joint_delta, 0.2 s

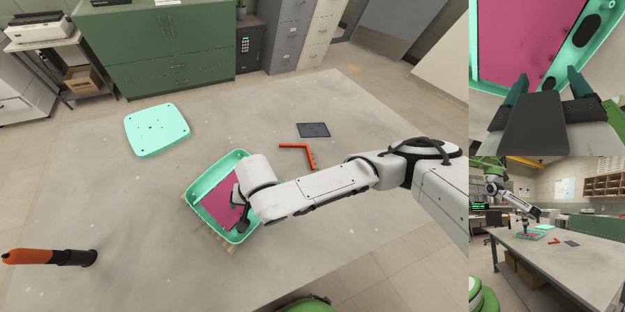R joints 56 64 -121 137 50 -90 115, 642 77 828, 0 1 -100, -44 -90 -1, 80. Torso joints 452. Base. Head -20 56. Camera 509 171 1361, 52 -19 -83, -34 -94 0

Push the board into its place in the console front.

R521448497514468450654500 B500500500
